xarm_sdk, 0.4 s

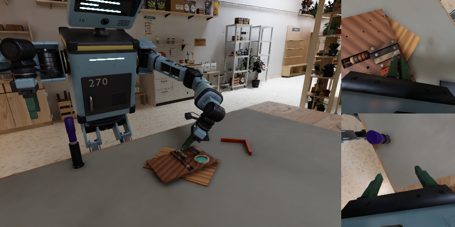R 338 -331 282, 0 0 -100, 100 -7 0, 85. L 513 198 51, -38 -46 -80, -77 64 0, 6. Base. Camera 1142 -281 472, -80 51 -31, 55 83 -3
right.set_servo_cartesian([338.0, -330.9, 282.0, -179.8, 0.0, 85.9])
right.set_gripper_position(658)
left.set_servo_cartesian([513.2, 198.3, 51.4, 179.7, -36.9, -129.4])
left.set_gripper_position(48)
base.move(0.0, 0.0, 0.0)

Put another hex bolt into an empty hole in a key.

right.set_servo_cartesian([337.8, -330.8, 281.9, -179.8, 0.0, 85.9])
left.set_servo_cartesian([513.1, 198.4, 47.5, 179.7, -36.8, -129.3])
left.set_gripper_position(2)
base.move(0.0, 0.1, 0.0)
